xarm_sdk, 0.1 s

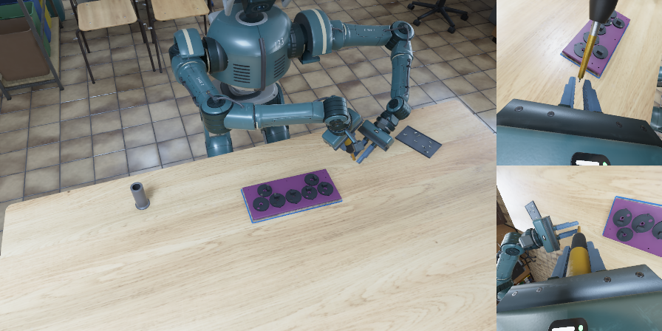R 435 175 223, -17 46 -87, 31 -81 -50, 30. L 403 262 86, 26 -70 -66, -94 -35 0, 15. Base. Camera 1074 -352 1031, -61 20 -77, 31 95 1
right.set_servo_cartesian([435.5, 175.1, 222.7, -150.3, -0.1, 20.8])
right.set_gripper_position(229)
left.set_servo_cartesian([403.5, 262.1, 85.7, 179.8, -48.6, -69.7])
left.set_gripper_position(119)
base.move(0.0, 0.0, 0.0)

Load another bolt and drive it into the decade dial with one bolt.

right.set_servo_cartesian([435.2, 175.0, 224.0, -150.1, -0.1, 20.8])
right.set_gripper_position(0)
left.set_servo_cartesian([399.2, 271.8, 89.7, 179.8, -48.7, -69.7])
base.move(0.1, 0.0, 0.0)
